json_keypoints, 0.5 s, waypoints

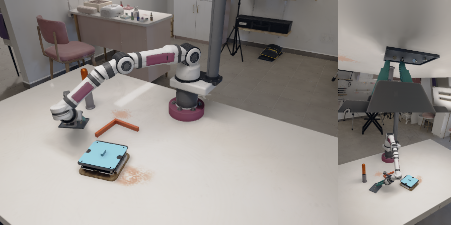R 348 -345 789, -62 -45 -64, 59 -81 0, 21. Camera 973 529 1455, -71 -46 -53, -54 84 0
{"arm": {"points": [422.0, -290.9, 866.7, 336.1, -328.9, 789.3, 360.3, -361.8, 789.4]}}

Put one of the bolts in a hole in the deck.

{"arm": {"points": [422.9, -288.5, 855.2, 339.3, -329.9, 777.9, 358.8, -356.3, 778.0]}}
